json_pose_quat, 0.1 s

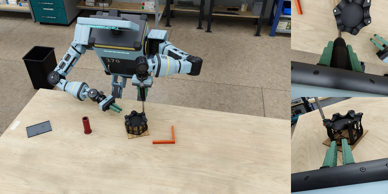R 416 71 835, 36 92 -15, 93 -36 0, 12. L 425 234 998, -1 0 -100, -1 -100 0, 28. Base. Camera 1744 590 2098, -75 -19 -64, -23 97 -3
{"right": {"position": [0.416, 0.071, 0.835], "rotation": [0.368, -0.627, -0.430, -0.536], "gripper": 0.012}, "left": {"position": [0.425, 0.234, 0.998], "rotation": [0.001, 1.000, -0.003, -0.004], "gripper": 0.028}, "base": [0.000, 0.000, 0.000]}

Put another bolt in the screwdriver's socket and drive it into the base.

{"left": {"position": [0.425, 0.234, 0.997], "gripper": 0.000}}
